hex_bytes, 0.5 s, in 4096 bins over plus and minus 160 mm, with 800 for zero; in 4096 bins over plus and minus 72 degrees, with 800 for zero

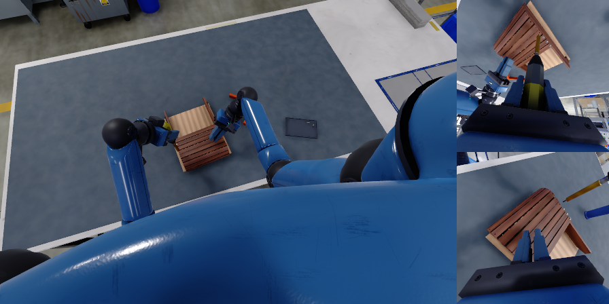R -59 790 379, -57 74 -35, -82 -55 17, 11. L -200 639 329, 26 85 46, -88 0 48, 38. Base. Camera 880, 0 93 37, 100 0 0

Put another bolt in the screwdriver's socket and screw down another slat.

7ED7F3826807802800E30816808826800800800B3B800800800
